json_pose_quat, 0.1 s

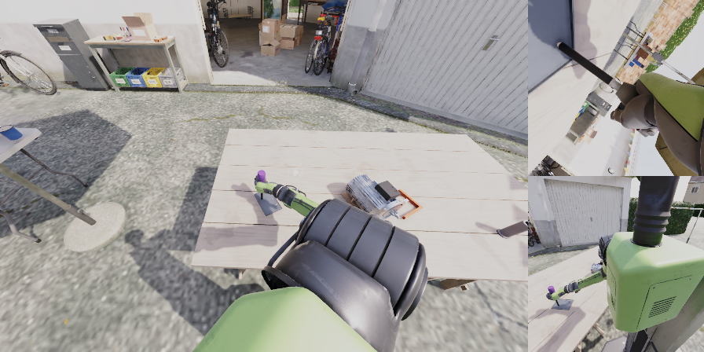R 496 -476 128, 78 -61 -12, 59 79 -17, 0, tips 20 61 119, 15 65 125, 6 40 72, -9 35 65. Base. Head -48 50. Camera 102 -58 813, 43 -48 -77, -74 -67 0
{"arm": {"position": [0.496, -0.476, 0.128], "rotation": [0.606, 0.183, 0.726, -0.270], "gripper": 0.000, "thumb": [0.020, 0.061, 0.119], "index": [0.015, 0.065, 0.125], "middle": [0.006, 0.040, 0.072], "ring": [-0.009, 0.035, 0.065]}, "base": [0.000, 0.000, 0.000], "head": [-0.838, 0.871]}

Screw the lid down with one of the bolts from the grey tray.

{"arm": {"position": [0.509, -0.477, 0.128], "rotation": [0.598, 0.197, 0.725, -0.278], "thumb": [0.020, 0.081, 0.106], "index": [0.022, 0.032, 0.108], "middle": [0.006, 0.040, 0.069], "ring": [-0.009, 0.037, 0.061]}, "head": [-0.836, 0.872]}
